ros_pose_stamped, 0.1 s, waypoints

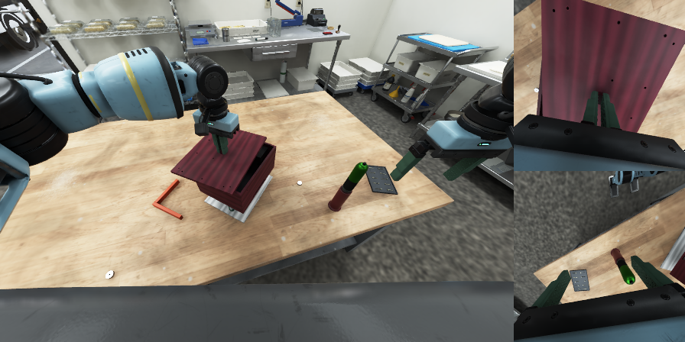R 400 -369 1062, 0 0 -100, 0 100 0, 110. L 564 100 991, 0 0 -100, 40 91 0, 7. Base. Camera 170 -1 1352, 64 -1 -77, -1 -100 0
right_pose: {position: {x: 0.3996, y: -0.3695, z: 1.0622}, orientation: {x: -0.001, y: -1.000, z: -0.001, w: 0.001}}
right_gripper: {position: 0.1100}
left_pose: {position: {x: 0.5640, y: 0.1004, z: 0.9909}, orientation: {x: -0.206, y: -0.978, z: -0.001, w: 0.001}}
left_gripper: {position: 0.0075}
base: {forward: 0.0000, left: 0.0000, turn_left: 0.000}

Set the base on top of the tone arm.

right_pose: {position: {x: 0.3986, y: -0.3693, z: 1.0620}, orientation: {x: -0.001, y: -1.000, z: -0.001, w: 0.001}}
left_pose: {position: {x: 0.5693, y: 0.0664, z: 0.9806}, orientation: {x: -0.253, y: -0.967, z: 0.002, w: 0.000}}
left_gripper: {position: 0.0001}
base: {forward: -0.0001, left: 0.0005, turn_left: -0.001}
